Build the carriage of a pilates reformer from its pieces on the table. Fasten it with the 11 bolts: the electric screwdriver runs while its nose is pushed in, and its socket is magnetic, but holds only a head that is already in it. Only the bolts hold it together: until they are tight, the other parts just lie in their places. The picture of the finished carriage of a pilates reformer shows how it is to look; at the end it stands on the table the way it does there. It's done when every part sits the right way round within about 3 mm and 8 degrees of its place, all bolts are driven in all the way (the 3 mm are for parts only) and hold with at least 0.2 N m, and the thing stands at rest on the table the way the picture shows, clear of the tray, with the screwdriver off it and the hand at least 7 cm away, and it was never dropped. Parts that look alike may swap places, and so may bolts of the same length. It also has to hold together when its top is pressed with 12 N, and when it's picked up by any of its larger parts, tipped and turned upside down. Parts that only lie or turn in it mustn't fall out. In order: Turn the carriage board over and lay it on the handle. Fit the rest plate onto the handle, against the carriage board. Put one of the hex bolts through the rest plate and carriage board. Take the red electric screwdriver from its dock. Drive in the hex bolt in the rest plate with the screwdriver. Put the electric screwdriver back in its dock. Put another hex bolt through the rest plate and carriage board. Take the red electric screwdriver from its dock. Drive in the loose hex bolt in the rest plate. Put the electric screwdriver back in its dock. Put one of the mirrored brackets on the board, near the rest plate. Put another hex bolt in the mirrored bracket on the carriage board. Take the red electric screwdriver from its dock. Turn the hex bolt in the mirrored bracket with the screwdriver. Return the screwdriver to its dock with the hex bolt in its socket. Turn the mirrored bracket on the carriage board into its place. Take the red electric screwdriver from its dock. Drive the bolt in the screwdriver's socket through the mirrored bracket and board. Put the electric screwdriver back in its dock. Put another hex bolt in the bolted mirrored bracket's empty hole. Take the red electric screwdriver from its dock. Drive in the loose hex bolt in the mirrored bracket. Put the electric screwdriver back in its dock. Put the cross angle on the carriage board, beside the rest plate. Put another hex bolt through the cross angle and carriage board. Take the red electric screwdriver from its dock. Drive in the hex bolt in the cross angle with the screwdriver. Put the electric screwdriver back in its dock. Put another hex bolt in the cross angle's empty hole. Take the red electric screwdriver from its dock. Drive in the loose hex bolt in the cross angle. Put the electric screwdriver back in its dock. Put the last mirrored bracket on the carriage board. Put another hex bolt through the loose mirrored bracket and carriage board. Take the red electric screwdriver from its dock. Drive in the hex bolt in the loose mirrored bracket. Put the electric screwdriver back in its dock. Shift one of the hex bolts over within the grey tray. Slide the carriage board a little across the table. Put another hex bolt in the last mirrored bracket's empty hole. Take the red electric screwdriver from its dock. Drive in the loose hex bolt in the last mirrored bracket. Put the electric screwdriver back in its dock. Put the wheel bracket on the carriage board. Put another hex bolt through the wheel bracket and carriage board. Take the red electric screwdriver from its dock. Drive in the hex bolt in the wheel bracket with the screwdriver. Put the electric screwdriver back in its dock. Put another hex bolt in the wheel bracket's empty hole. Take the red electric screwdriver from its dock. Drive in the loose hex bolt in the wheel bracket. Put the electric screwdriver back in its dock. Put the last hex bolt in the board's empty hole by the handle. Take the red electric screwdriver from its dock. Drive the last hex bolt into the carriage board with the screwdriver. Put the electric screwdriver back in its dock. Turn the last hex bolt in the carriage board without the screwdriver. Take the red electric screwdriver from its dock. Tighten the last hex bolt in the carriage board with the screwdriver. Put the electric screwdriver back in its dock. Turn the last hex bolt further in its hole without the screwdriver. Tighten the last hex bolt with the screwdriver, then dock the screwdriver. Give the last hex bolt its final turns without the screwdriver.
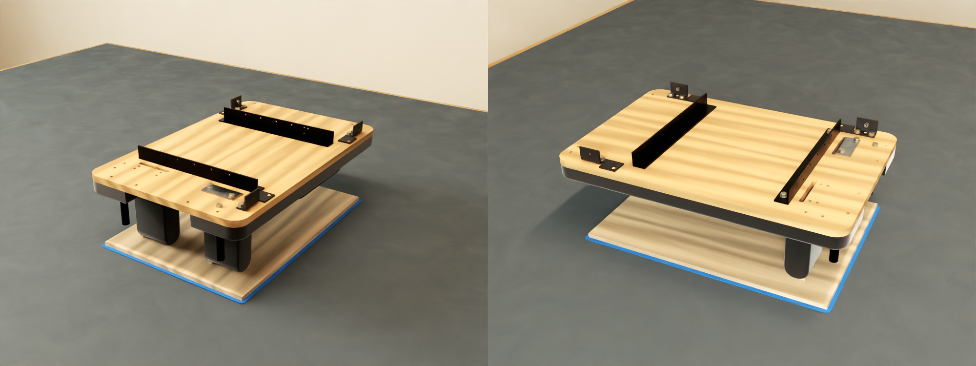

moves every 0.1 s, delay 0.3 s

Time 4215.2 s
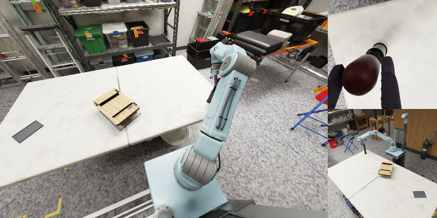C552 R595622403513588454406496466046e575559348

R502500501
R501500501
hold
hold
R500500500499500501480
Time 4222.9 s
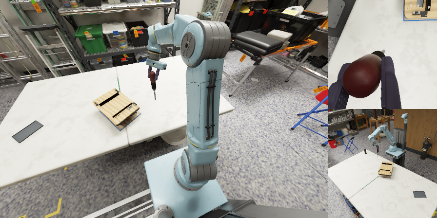C552 R480591378475590464415498553035e527528325

R458498492499509500500
R468500494498507500500
R479504496499505501500
R489506498
R497506498
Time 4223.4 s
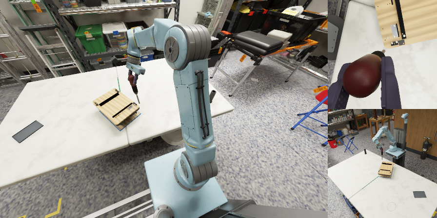C552 R454592373468589467427499568035e517530325

R500506499
R501503499
R500501499
hold
hold
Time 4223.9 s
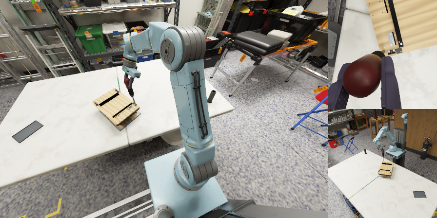C552 R449596372466588467429499570035e514531326

hold
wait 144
R498499500498500501500e503502504
R495498500497500502500
R496499500
R498500499
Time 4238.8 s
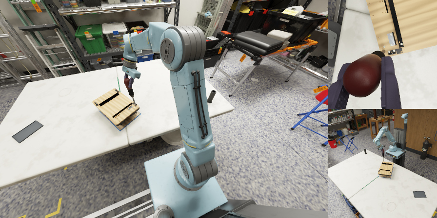C552 R449596372466588467429499570035e514531326

R500502500
R501502501
hold
hold
hold
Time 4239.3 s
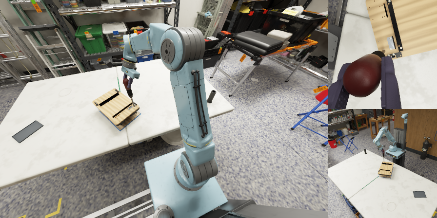C552 R448597372464587465429499570035e514532327

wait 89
R500499499
R499500498
R499500498
R500499499
hold
hold
hold
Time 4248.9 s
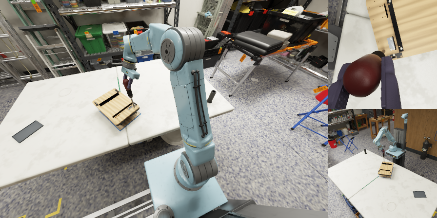C552 R447597371464587465429499570035e514532327

hold
hold
hold
hold
hold
hold
hold
hold
hold
hold
hold
hold
hold
hold
hold
hold
hold
hold
hold
hold
R500499499
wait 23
R500499500501500500500
hold
hold
R501499500
